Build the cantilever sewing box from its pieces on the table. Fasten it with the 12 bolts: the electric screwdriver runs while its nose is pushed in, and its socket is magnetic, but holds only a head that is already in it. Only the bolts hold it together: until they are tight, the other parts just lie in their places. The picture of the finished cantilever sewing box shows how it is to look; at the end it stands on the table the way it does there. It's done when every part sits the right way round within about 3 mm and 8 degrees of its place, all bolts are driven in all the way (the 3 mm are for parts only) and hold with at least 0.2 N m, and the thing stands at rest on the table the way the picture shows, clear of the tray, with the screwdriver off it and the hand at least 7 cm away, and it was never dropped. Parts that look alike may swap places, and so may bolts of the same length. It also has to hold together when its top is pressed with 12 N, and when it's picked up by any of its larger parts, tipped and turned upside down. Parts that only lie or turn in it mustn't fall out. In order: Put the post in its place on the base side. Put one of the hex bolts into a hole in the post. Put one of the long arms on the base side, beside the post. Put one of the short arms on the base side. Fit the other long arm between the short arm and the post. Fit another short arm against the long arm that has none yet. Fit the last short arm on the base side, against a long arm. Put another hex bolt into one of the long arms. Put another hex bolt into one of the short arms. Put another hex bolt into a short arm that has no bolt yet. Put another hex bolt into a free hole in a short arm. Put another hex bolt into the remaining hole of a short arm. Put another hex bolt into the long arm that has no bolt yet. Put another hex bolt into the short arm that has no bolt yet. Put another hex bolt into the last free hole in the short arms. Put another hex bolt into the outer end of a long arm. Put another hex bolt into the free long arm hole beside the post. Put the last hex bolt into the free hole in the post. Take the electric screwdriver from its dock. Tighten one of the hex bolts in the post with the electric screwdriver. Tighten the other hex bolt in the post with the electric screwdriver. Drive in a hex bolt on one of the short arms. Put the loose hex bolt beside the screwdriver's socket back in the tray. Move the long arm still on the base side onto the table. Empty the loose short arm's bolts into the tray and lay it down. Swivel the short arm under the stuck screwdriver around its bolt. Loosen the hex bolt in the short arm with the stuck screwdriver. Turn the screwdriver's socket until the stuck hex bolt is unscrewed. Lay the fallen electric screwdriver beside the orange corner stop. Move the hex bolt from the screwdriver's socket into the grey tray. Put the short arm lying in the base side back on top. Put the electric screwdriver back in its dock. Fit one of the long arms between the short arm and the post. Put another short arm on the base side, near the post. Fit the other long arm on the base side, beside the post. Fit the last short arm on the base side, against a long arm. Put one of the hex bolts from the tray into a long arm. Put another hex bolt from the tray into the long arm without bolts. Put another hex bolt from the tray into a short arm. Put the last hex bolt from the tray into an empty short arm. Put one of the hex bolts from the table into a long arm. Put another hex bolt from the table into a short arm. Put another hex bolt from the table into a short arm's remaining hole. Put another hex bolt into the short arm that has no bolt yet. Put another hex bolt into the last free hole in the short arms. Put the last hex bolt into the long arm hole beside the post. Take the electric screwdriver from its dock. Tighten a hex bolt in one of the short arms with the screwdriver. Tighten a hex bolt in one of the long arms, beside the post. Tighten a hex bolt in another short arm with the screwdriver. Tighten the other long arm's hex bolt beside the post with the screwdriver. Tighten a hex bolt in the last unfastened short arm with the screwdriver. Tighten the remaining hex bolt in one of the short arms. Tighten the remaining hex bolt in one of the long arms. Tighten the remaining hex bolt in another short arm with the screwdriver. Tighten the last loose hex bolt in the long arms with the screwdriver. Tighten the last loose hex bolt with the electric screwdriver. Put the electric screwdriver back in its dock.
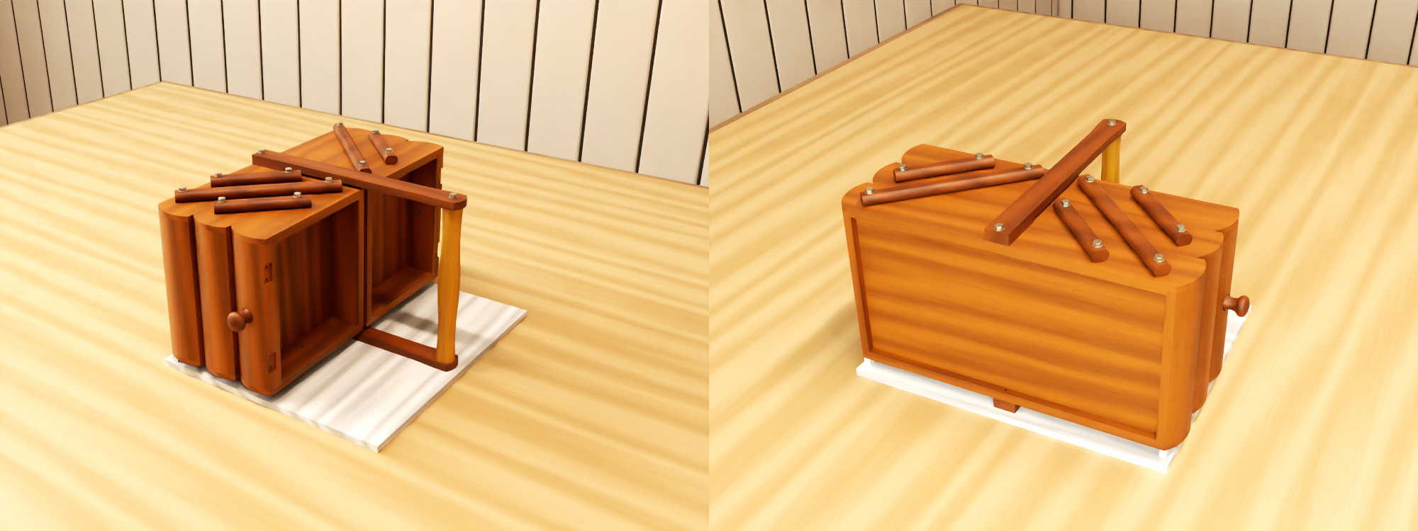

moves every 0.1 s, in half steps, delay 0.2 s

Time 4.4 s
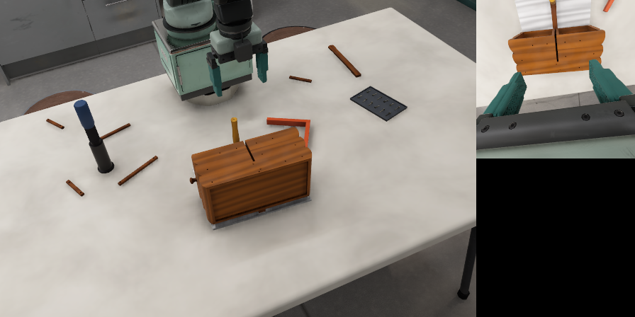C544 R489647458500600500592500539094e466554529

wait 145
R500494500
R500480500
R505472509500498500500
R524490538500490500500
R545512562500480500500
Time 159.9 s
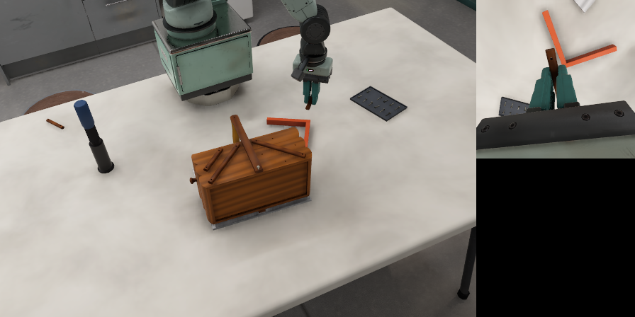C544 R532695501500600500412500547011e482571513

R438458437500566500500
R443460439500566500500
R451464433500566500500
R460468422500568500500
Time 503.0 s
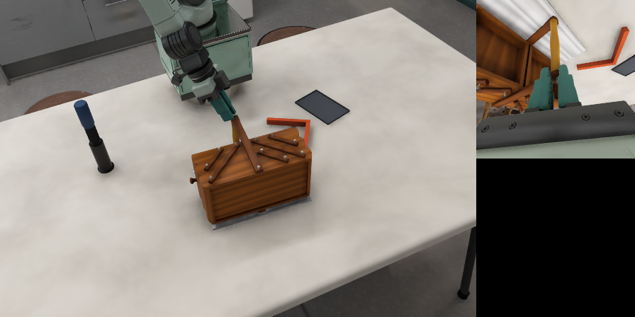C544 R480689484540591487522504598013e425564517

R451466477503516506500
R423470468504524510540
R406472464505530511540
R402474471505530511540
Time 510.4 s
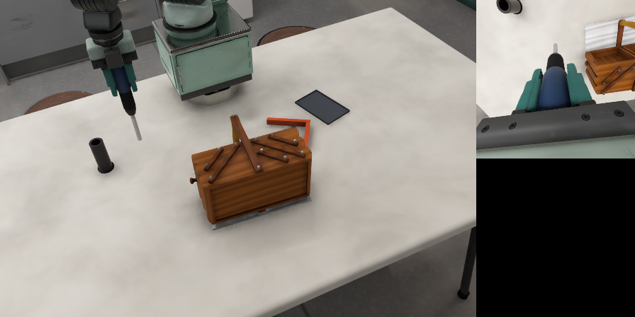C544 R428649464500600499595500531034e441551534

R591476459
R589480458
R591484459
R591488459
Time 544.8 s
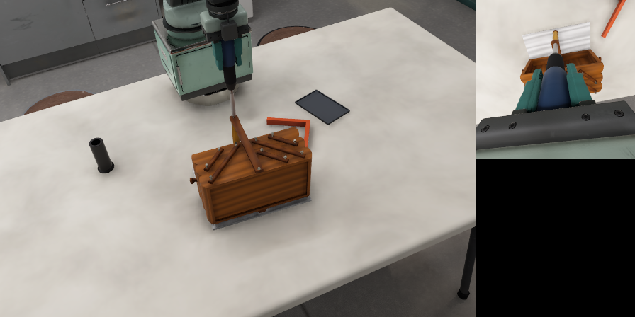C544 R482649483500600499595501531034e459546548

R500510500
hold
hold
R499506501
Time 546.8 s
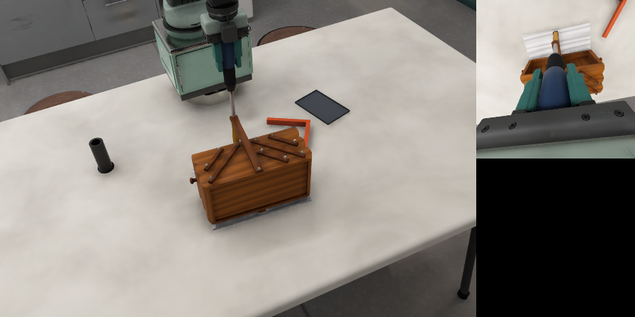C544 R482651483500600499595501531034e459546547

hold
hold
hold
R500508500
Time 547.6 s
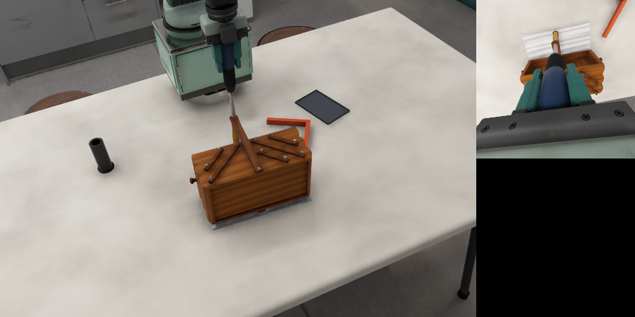C544 R482651483500600499595500531034e459546547

hold
R500508500
hold
hold
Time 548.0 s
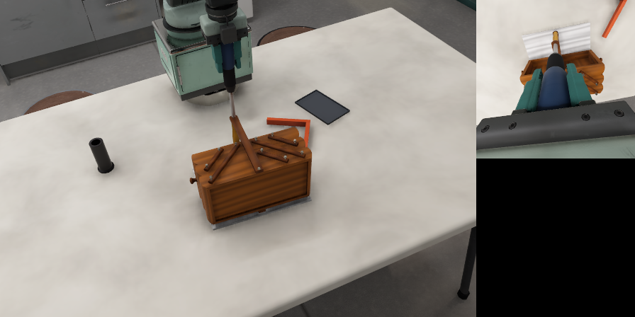C544 R482651483500600499595500531034e459546547

R499508501
hold
R500508500
R500508500
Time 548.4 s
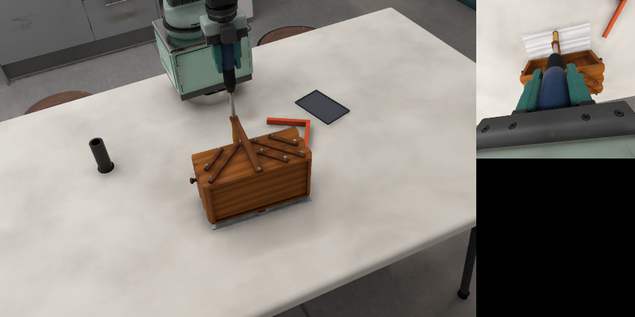C544 R482651483500600499595500531034e459546547

hold
hold
R500508500
hold
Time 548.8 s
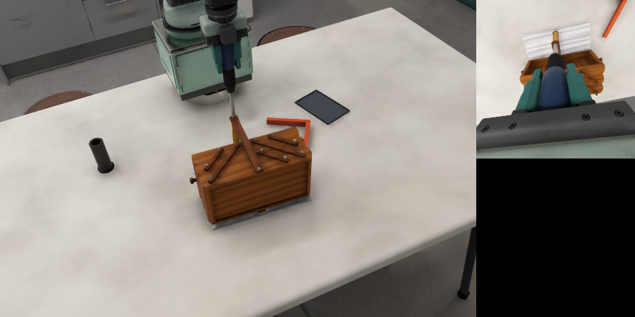C544 R482651483500600499595500531034e459546547

R500508500
hold
hold
R500510500
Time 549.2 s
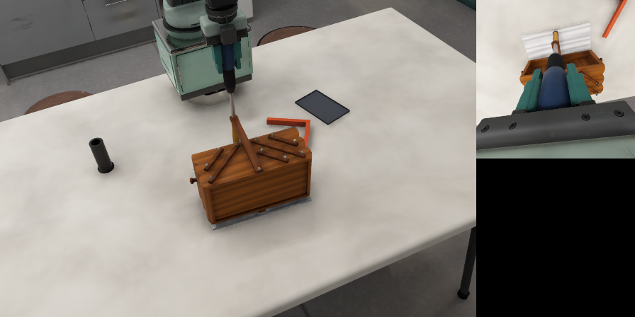C544 R482652483500600499595500531034e459547547

hold
hold
hold
hold
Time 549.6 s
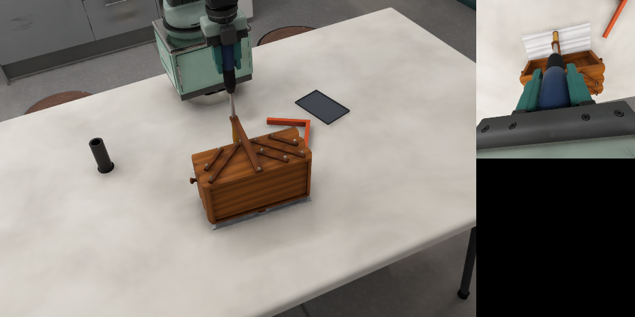C544 R482652483500600499595500531034e459547546

hold
hold
hold
hold
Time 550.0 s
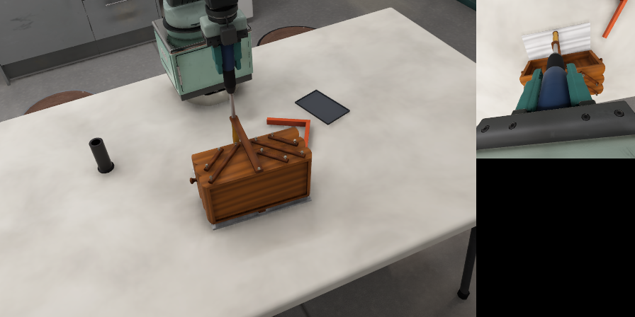C544 R482652483500600499595500531034e459547546

R500508500
hold
R500510500
hold
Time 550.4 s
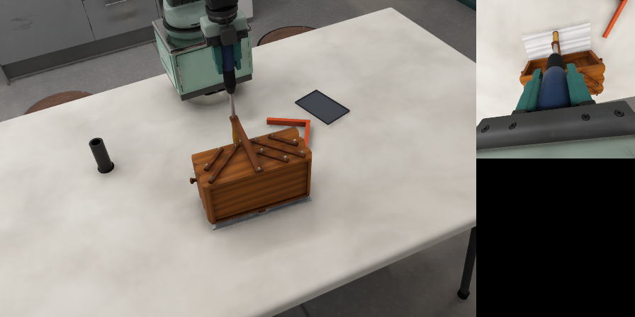C544 R482652483500600499595500531034e459547546

hold
hold
hold
hold
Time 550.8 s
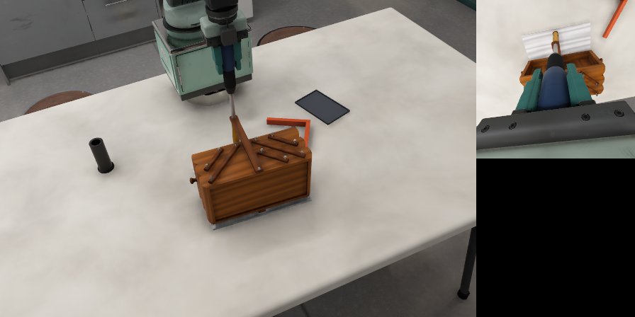C544 R482652483500600499595500531034e459547546

hold
hold
R499510501
hold
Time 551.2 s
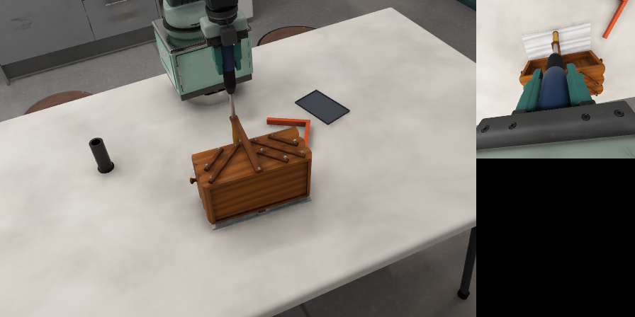C544 R482652483500600499595500531034e459547546

hold
R500510500
hold
hold
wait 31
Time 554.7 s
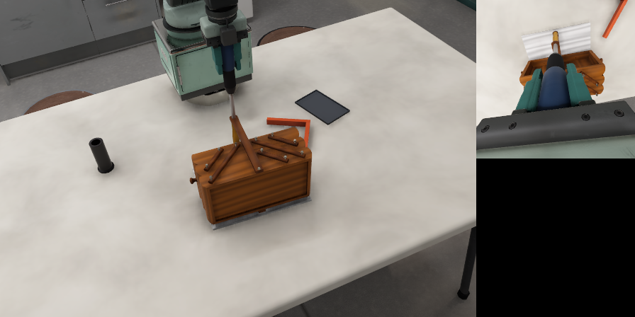C544 R482652483500600499595500531034e459547546

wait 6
R500502500
R500488500
R499478493
R495474480
R490478457
R484488430
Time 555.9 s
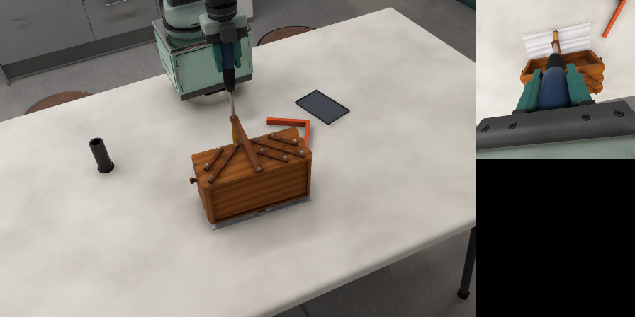C544 R482649482500600499595500531034e459546547

R478494412
R475496406
R478498412
R483498426
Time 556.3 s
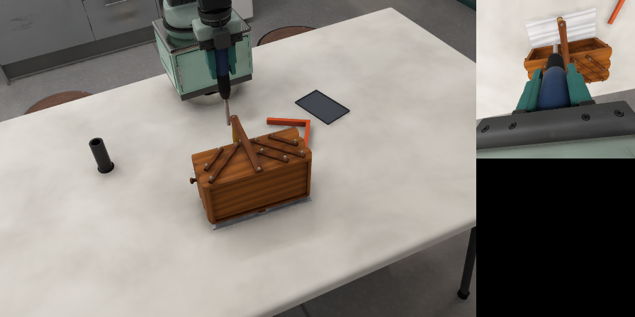C544 R478647466500600499595500531034e460551534

R488500446
R493506469
R496508484
hold
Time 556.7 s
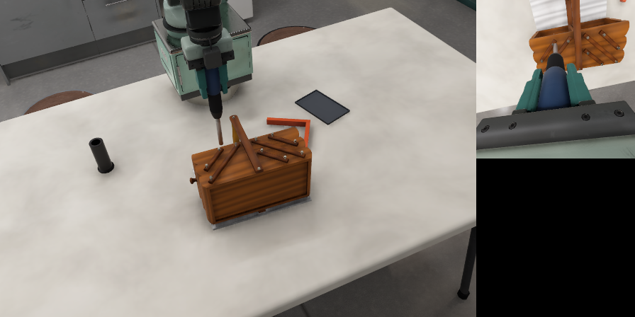C544 R475647451500600499595500531034e461556525

hold
hold
hold
hold
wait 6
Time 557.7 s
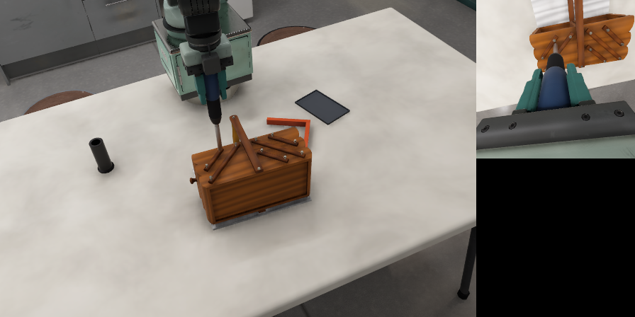C544 R474648450500600499595500531034e461556524

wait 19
R500498503
R498498507
R495500510
R495500510
R496500507
R498500504
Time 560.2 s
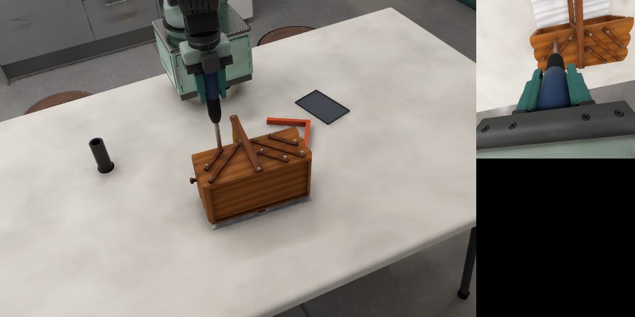C544 R474648452500600498595500531034e461555526

hold
hold
hold
hold
hold
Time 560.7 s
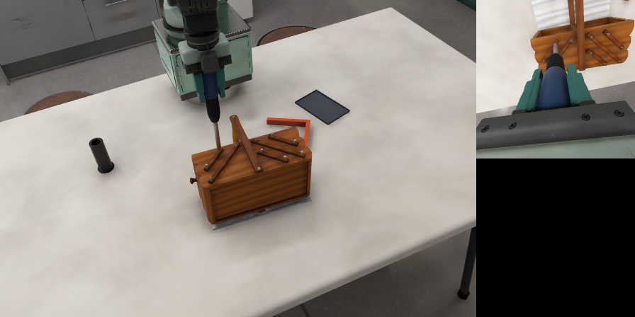C544 R474649453500600499595500531034e461555526

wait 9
R500500500
hold
R500502500
hold
R500500500500494500500
R500498500500478500500
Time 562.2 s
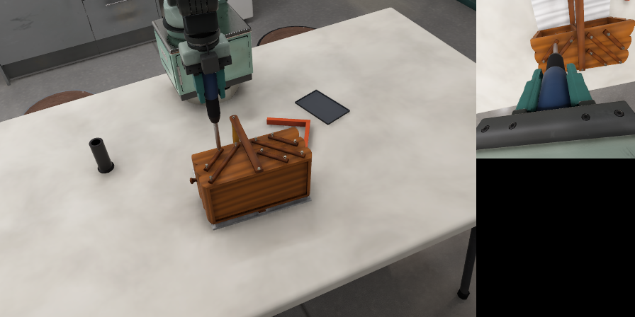C544 R474649453500600499595500531034e461555526

R501498501500466500500
R501498501500462500500
R499498501500462500500
R500498500500462500500
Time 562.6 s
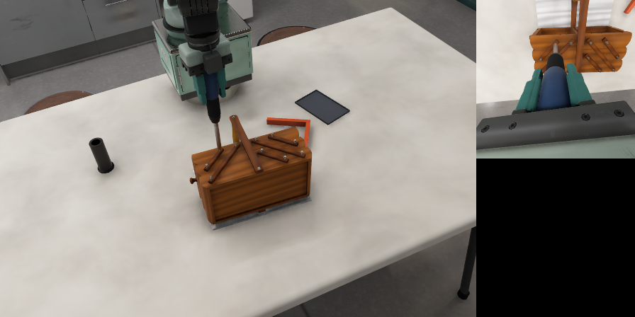C544 R474649453500600499586500551034e459555526

R500498500
R500498500500508500500
R500498500500530500500
R501498501500536500500
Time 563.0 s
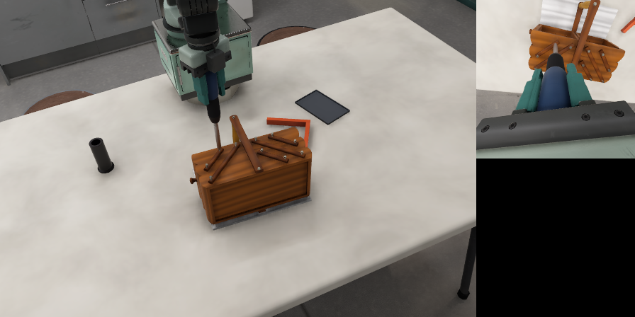C544 R474649453501600499579500562034e459555526

R500498500500538500500
R500500500500538500500
R500500500500532500500
R500498500500516500500
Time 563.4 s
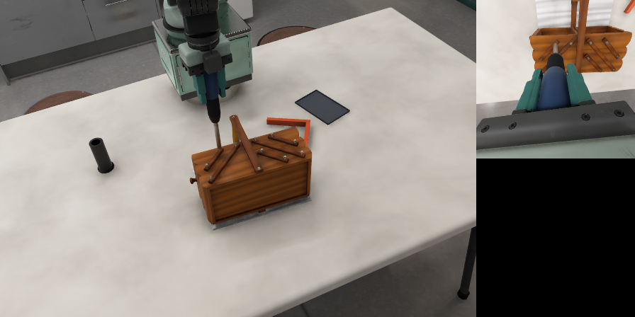C544 R474650453500600499593500537034e460555526

hold
hold
hold
hold
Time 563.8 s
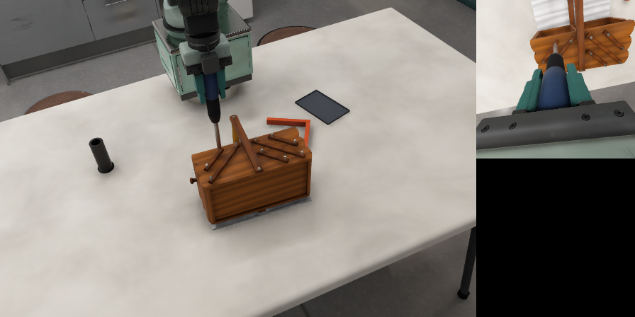C544 R474650453500600499595500531034e461555526

hold
hold
hold
hold
hold
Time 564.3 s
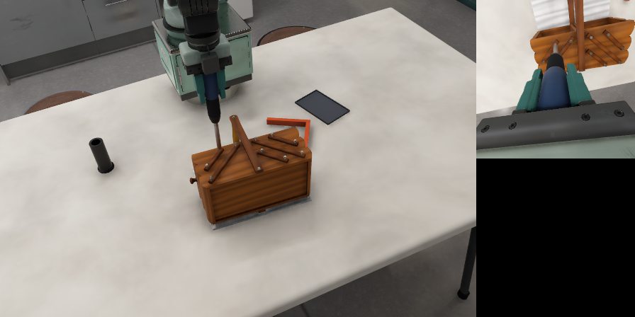C544 R474650453500600499595500531034e461555526

hold
R497498500
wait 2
R500500500
R500502500
R500504500
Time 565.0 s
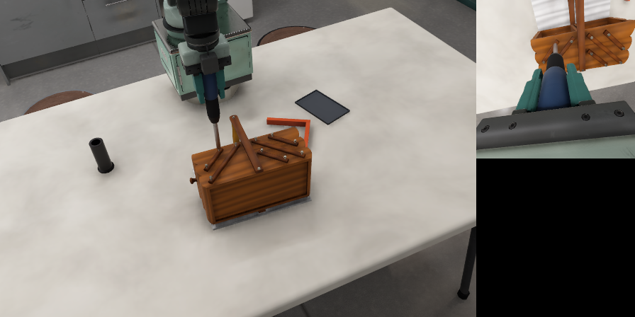C544 R473650453500600499595500531034e461555526

R500506500
R500510500
R500510500
R500510500
R500510500
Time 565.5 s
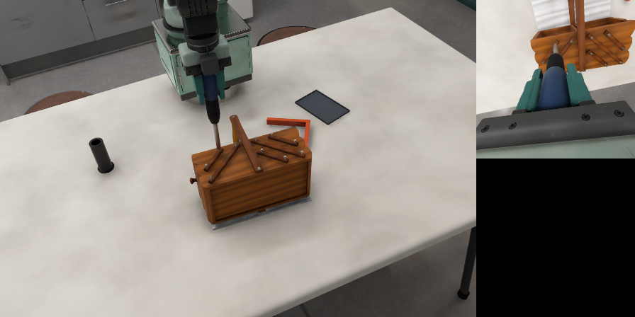C544 R473650453500600499595500531034e461555525

hold
hold
hold
hold
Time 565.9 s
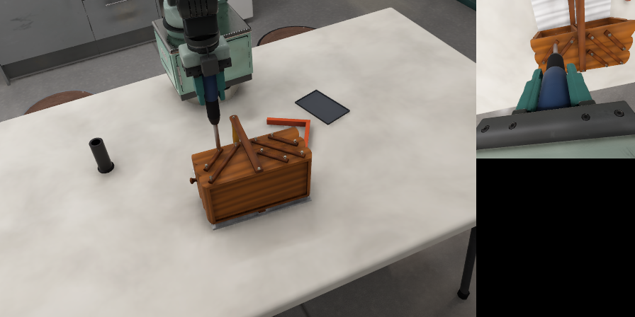C544 R473651453500600499595500531034e461555525

R499510501
R499510501501500501500
hold
hold
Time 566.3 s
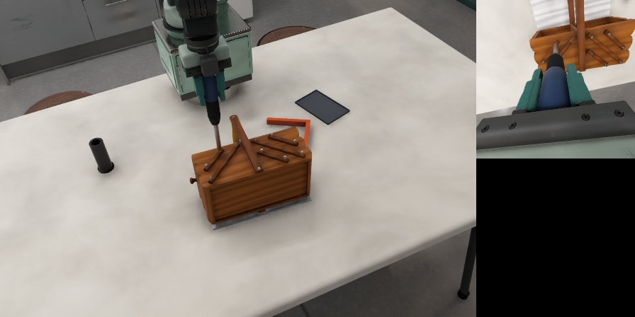C544 R473651453501600498595500531034e460555525

hold
hold
R499510501
R501506501
